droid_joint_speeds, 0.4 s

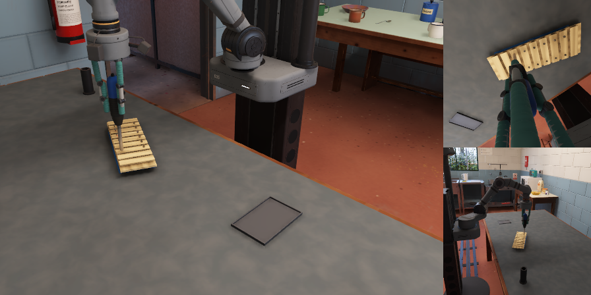R joints -42 56 29 83 -23 80 -35, 565 10 170, 0 0 -100, -3 -100 0, 34. Torso joints 672. Base. Camera 1081 915 612, -62 -61 -49, -71 71 1

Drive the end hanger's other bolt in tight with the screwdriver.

[0.00, 0.01, 0.01, 0.01, 0.01, -0.02, 0.01, 0.84, 0.000, 0.000, 0.000, 0.000]
